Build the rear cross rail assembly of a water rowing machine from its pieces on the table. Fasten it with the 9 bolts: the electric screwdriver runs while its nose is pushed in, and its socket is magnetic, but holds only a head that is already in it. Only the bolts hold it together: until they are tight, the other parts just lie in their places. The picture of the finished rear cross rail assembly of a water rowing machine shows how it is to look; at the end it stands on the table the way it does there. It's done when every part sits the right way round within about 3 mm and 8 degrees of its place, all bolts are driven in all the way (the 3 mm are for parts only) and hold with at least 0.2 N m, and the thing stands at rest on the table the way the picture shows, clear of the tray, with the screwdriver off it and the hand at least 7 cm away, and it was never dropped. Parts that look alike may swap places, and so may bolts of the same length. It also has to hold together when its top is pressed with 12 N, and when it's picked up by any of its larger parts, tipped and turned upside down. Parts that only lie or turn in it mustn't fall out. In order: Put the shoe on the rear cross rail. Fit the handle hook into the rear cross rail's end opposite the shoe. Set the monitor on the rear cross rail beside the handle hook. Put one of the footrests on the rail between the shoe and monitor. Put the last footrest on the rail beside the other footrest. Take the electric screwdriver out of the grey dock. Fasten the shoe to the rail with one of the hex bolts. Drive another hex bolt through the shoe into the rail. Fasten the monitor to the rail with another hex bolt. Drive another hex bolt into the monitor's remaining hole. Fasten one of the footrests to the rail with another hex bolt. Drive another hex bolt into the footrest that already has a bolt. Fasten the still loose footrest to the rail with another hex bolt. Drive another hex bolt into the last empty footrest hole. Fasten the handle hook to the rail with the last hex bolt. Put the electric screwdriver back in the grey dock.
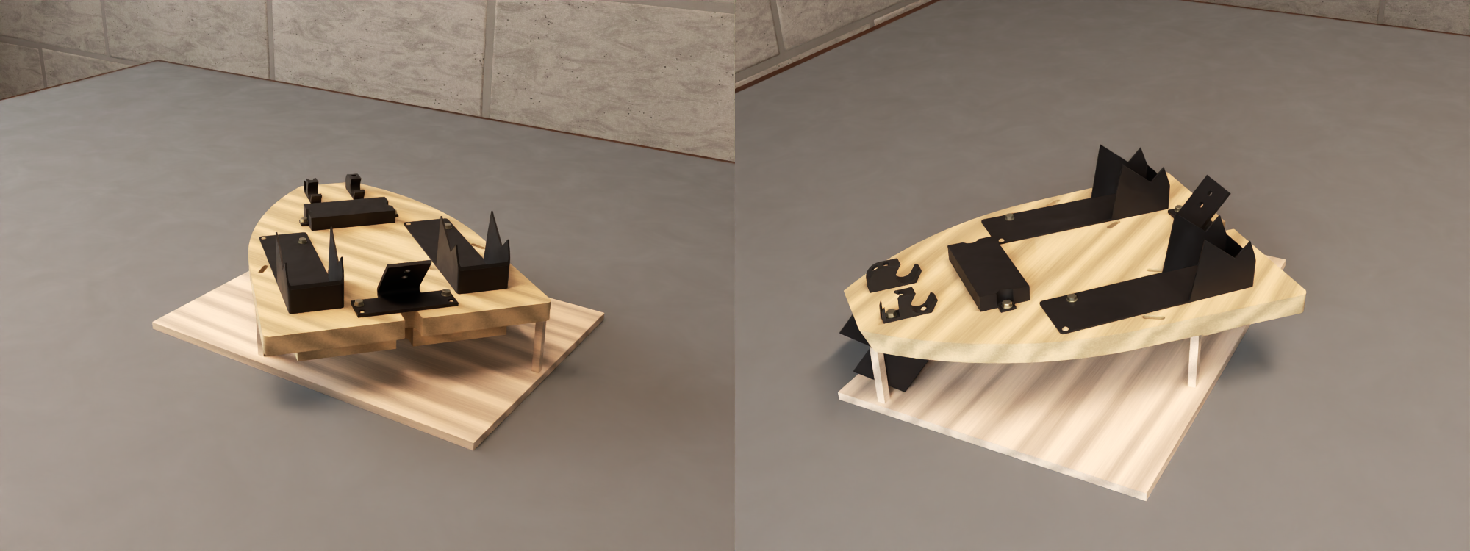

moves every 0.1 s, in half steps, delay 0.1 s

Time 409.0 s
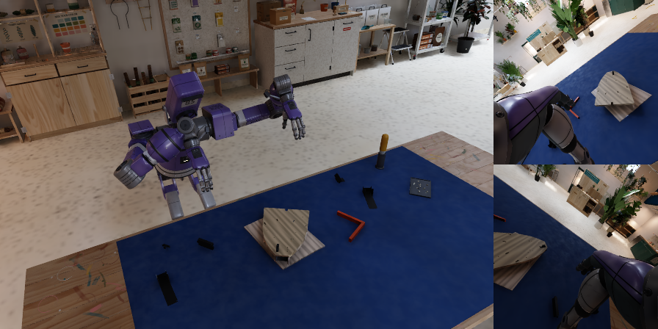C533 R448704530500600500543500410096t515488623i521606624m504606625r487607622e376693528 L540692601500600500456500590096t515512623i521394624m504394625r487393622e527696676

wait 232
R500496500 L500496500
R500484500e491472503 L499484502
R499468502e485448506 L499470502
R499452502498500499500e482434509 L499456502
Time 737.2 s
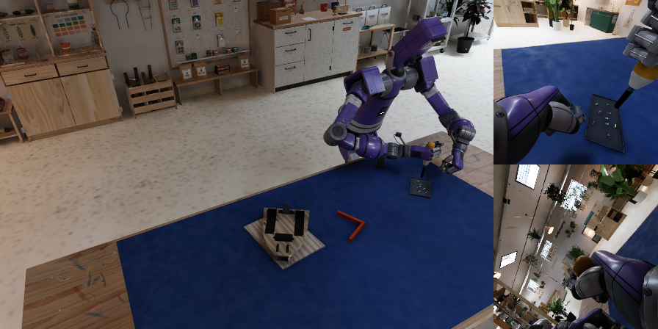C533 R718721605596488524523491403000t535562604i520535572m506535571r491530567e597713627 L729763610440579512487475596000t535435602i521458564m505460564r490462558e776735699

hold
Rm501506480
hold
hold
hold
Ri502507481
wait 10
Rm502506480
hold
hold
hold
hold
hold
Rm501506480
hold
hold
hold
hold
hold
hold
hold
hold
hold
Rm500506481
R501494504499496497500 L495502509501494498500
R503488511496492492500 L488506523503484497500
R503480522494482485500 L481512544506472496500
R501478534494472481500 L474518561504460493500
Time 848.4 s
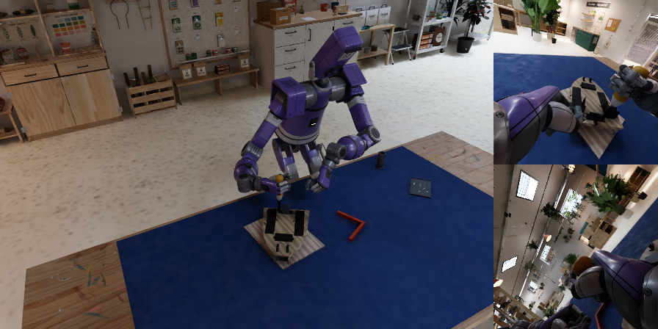C533 R538722550596488526525490404000t536563603i520535571m505534570r491530566e494737634 L555745560427569503491486599000t535435602i521458564m505460564r490462558e642723635

hold
R498508499501500498500
hold
hold
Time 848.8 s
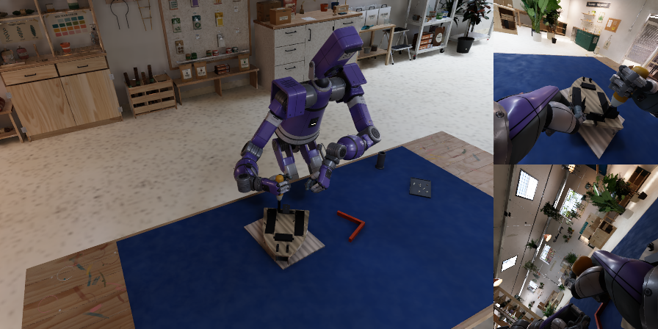C533 R538722550596489526525490404000t536563603i520535572m506534571r491531566e494737634 L555745561427569503491486599000t535435602i521458564m505460564r490462558e642723635

Rm500509488
hold
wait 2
R500506500
R501506504496500499500m499509488
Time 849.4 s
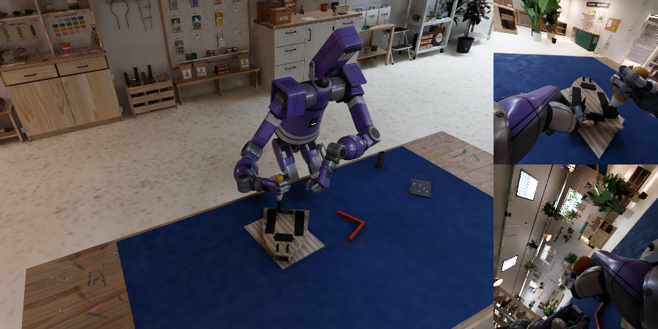C533 R538722550596489526525490404000t536563603i520535572m506534571r491531566e494737634 L555745561427569503491486599000t535435602i521458564m505460564r490462558e642723635

R501504511492500499500
R501504515489500501500
R501502515489500501500
R501502515489500501500
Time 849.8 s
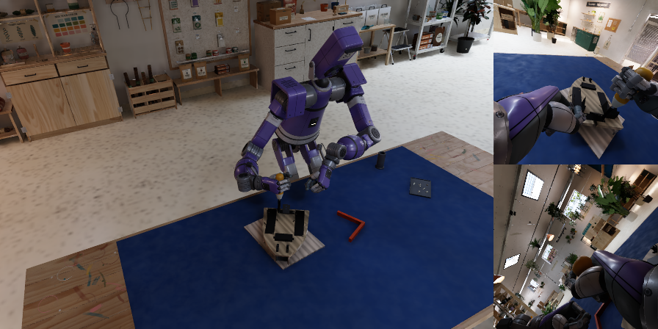C533 R539722553596491526525485404000t536563603i520535572m505534571r491531566e495738636 L555745560427569503491486599000t535435602i521458564m505460564r490462558e642723635

R502502513489500501500
R501502511492500499500i502509486
R499498504
R499496497501500498500m500509488
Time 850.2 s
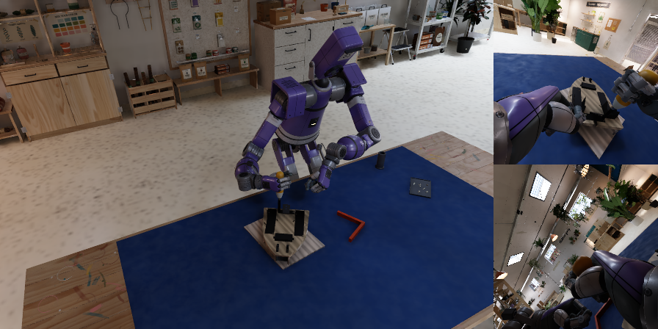C533 R539722556596493527525479405000t536563603i520535572m505534571r491531566e496740638 L555745560427569503491486599000t535435602i521458564m505460564r490462558e642723635

R499492491504500499500r499510486
R497490489509500499500
R496488486509500499500
R497492484511500499500
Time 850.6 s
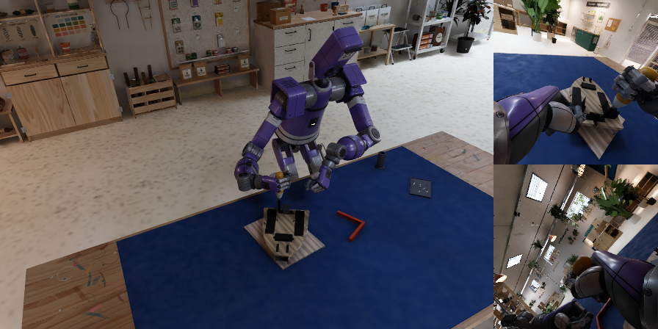C533 R539721554596490526525483405000t536563603i520535572m505534571r491531566e495739637 L555745560427569503491486599000t535435602i521458564m505460564r490462558e642723635

R499494483511500499500m501509487
R500496487510500501500
R498498493506500502500
R499498497
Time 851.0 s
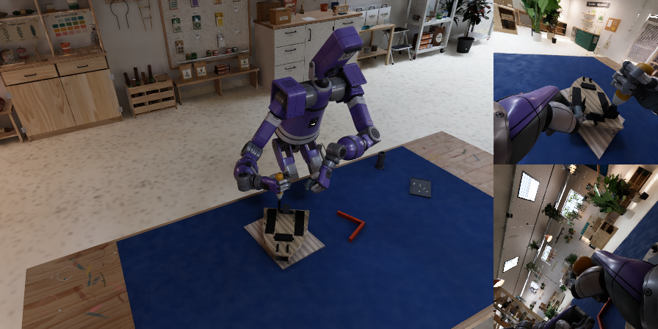C533 R538720551596488526525490404000t536563603i520535571m506534570r491530566e494737635 L555745560427569503491486599000t535435602i521458564m505460564r490462558e642723635

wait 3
Ri501509486
hold
Rr499510487
Rm500509488
Ri502509486
R500500500500500500500
hold
hold
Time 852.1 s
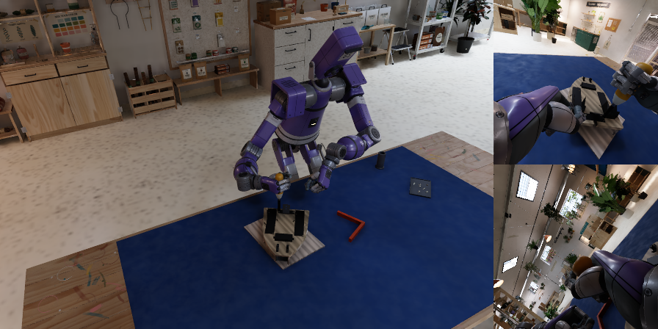C533 R538720550596488526525490404000t536563603i519535571m506534570r491531566e494737634 L555745560427569503491486599000t535435602i521458564m505460564r490462558e642723635

hold
hold
hold
hold
hold
hold
hold
hold
hold
hold
Rr500510487
hold
hold
hold
hold
hold
Rm500510488r499510487
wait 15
R500496500 L502500501
R500480500 L516496501501504498500e521484494
R501462503 L535494503501508496500e543470491
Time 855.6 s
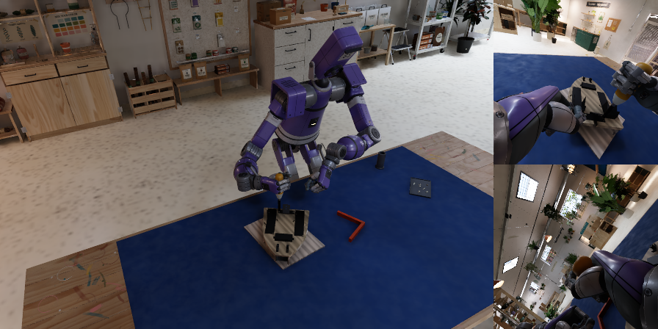C533 R538720550596487526525491404000t536563603i520535571m505534571r491531566e494737634 L555745560427569503491485599000t535435602i521458564m505460564r490462558e642723635

R503442503 L562496503502514494500
R510436508e477482501 L580504505502518492500
R534448519499498502500 L594506503503520490500
R563474533500496500500 L601508501503522490500
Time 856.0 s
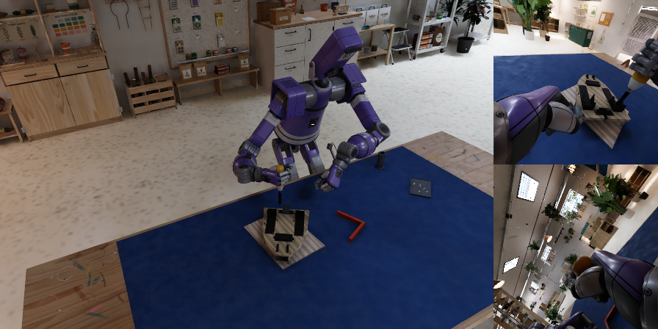C533 R540708551596488526525490404000t536563603i520535571m505534570r491531566e491735634 L569745562432572511500485599000t535435602i521458564m505460564r490462558e652717634

R586498545500496500500 L604508503503524490500
R596510548500496500500 L603508506503524490500e550474514
R595516550500494500500 L599506507504524489500
R595516550500494500500 L596506504504524489500e528486511
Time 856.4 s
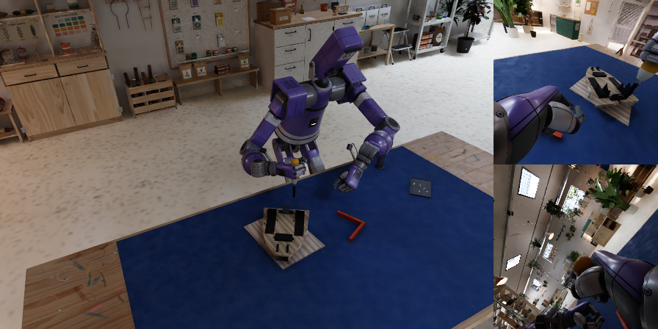C533 R557708561595487529528491404000t536563603i520535571m505534570r491531566e493738640 L590747563440576523515482597000t535435602i521458564m505460564r490462558e664713638

R597518551499494502500 L600508503504524489500
R596518548499496502500i502509486e517514518 L601510506503524490500
R594520548499496502500 L603508506503524490500
R596520548500496500500 L603508506504524489500
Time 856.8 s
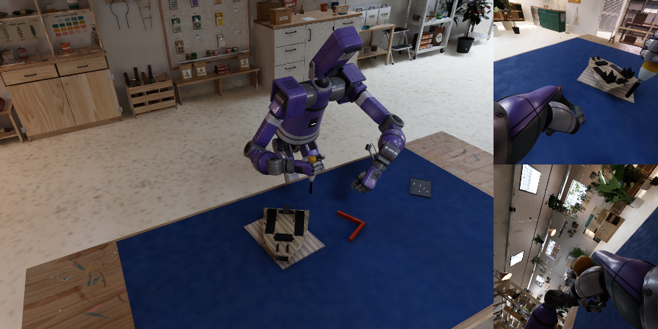C533 R577712571594487533532491406000t536563603i520535571m505534570r491531566e498742645 L611749565450580535530478593000t535435602i521458564m505460564r490462558e670710640

R596518546500494500500 L601508508502524488500
R599518545499494502500 L597506506502522488500
R601518546499496502500 L589510506503520490500
R600518543499496502500 L575512503502518492500
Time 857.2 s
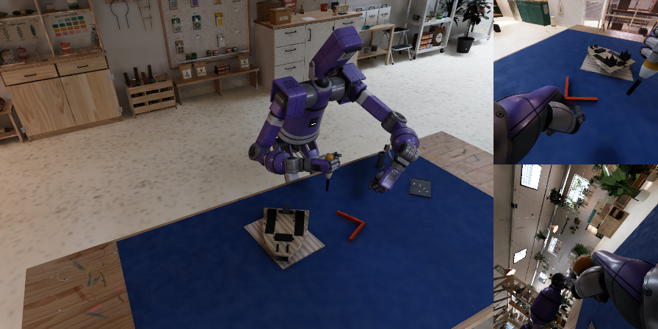C533 R600717582592486537536491407000t536563603i520535571m505534570r491531566e506747646 L635751567464582544544473586000t535435602i521458564m505460564r490462558e672705639

R599518545499494502500m500509488 L554512503502514492500
R597520544 L535506503502508494500
R586518541501496503500 L518502502
R571514534
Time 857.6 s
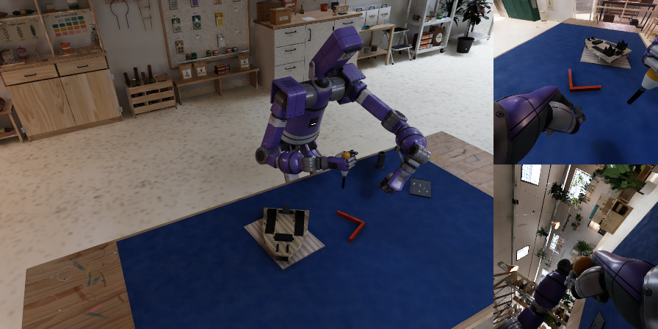C533 R618720591591486539538491408000t536563603i520535571m505534570r491531566e514750645 L643752568470583547548471583000t535435602i521458564m505460564r490462558e671703637

R551512525499498502500 L500500500500502500500
R532510517499498502500
R515506507
hold
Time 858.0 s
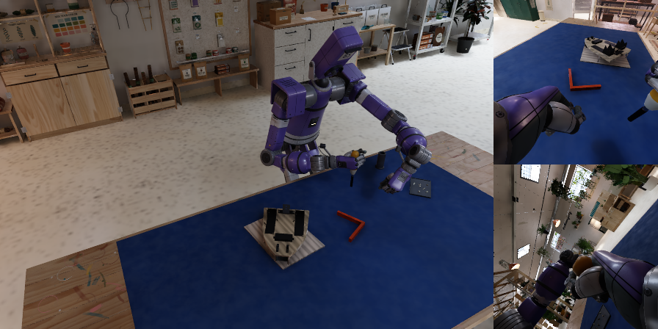C533 R627722596590485541540491409000t536563603i520535571m505534570r491531566e520752645 L643753568470583547549471582000t535435602i521458564m505460564r490462558e671702637

hold
hold
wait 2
B501502500
B501506500
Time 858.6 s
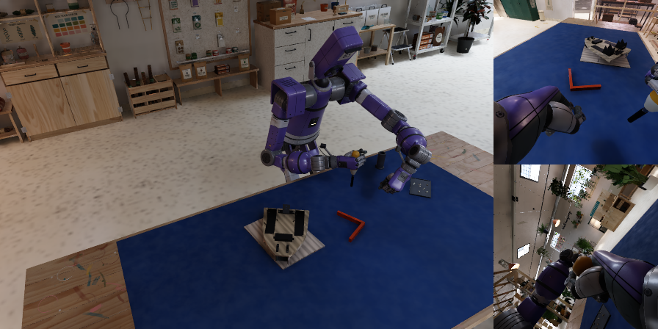C533 R627722596590486541540491409000t536563603i520535571m505534570r491531566e520752645 L643752568470583547549471582000t535435602i521458564m505460564r490462558e671702637

B502510500
B503514500
B504518500
B505521500
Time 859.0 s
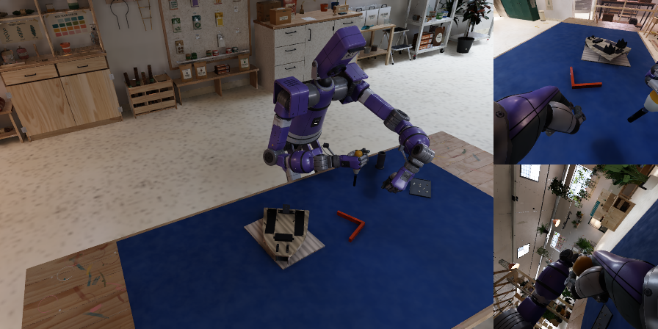C533 R632722597590486541540491409000t536563603i520535571m505534570r491531566e524752646 L648752569470583547549471582000t535435602i521458564m505460564r490462558e674702638

B506524500
B506527500
B506530500
B507533500
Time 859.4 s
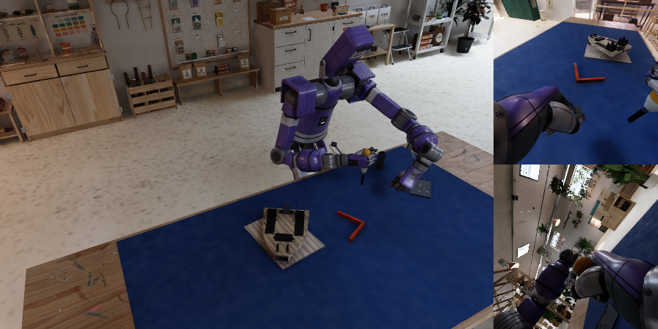C533 R642722599590486541540491409000t536563603i520535571m505534570r491531566e534752648 L658753571470583547549471582000t535435602i521458564m505460564r490462558e684702640

B508535500
B509537500
B509538500
Rr499510488 B509539500
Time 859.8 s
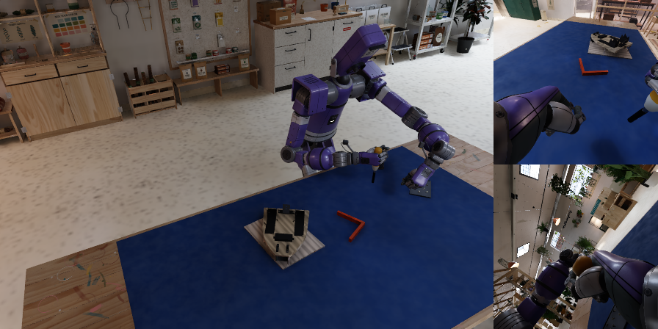C533 R659722603590486541540491409000t536563603i520535571m505534570r491531566e552752652 L675753575470583547549471582000t535435602i521458564m505460564r490462558e702702644

B509540500
B509541500
B509541500
B509540500
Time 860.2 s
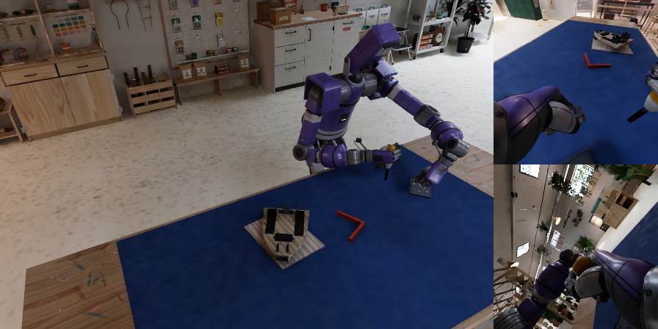C533 R674722606590486541540491409000t536563603i520535571m505534570r491531566e565752655 L690753578470583547549471582000t535435602i521458564m505460564r490462558e715702647

B509539500
B509539500
B508537500
B508535500
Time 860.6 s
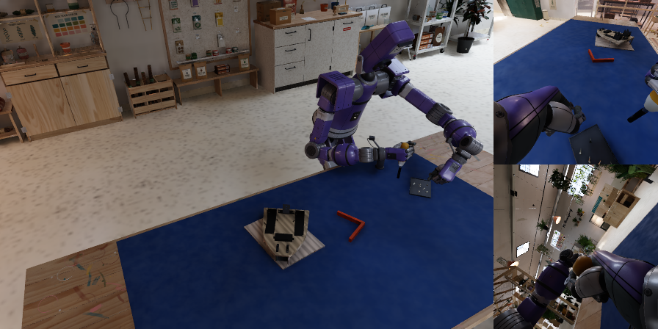C533 R690722610590486541540491409000t536563603i520535571m505534570r491531566e581752659 L706753582470583547549471582000t535435602i521458564m505460564r490462558e731702651

Rr499510487 B507532500
B507530500
B506528500
B505525500
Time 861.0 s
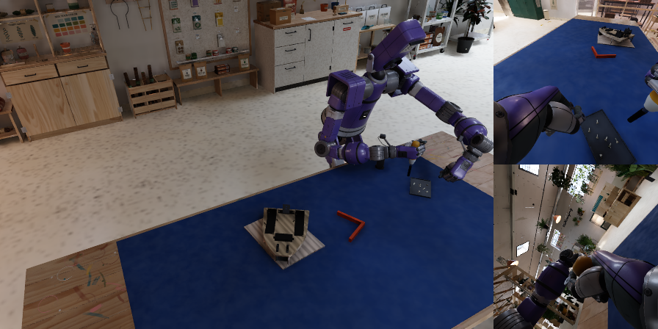C533 R703722613590486541540491409000t536563603i520535571m505534570r491531566e595752663 L719753585470583547549471582000t535435602i521458564m505460564r490462558e745703654

B505522500
B504518500
B503515500
B503511500
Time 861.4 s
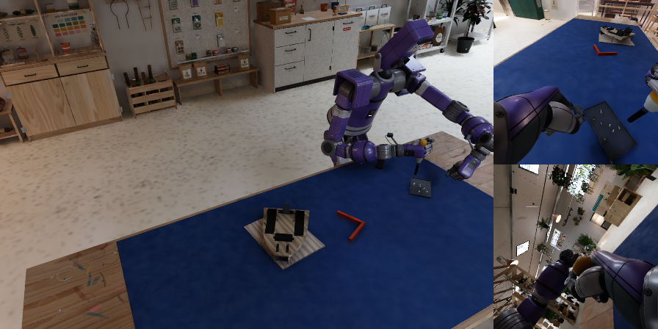C533 R712722615590486541540491409000t536563603i520535571m505534570r491531566e604752665 L728753587470583547549471582000t535435602i521458564m505460564r490462558e755702657

B502507500
hold
hold
hold
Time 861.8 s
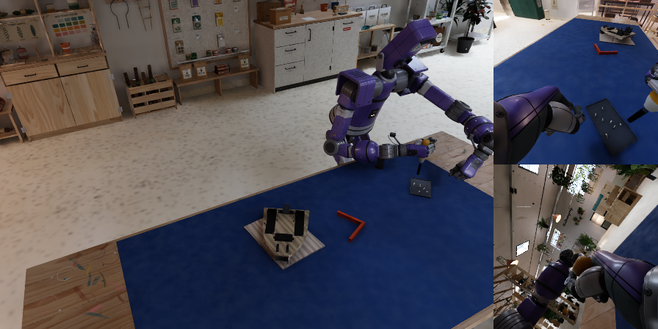C533 R715722616590486541540491409000t536563603i520535571m505534570r491531566e608752666 L731753588470583547549471582000t535435602i521458564m505460564r490462558e758703657

Rm501509488
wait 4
Rm500509488
hold
hold
L500504500
L500516500
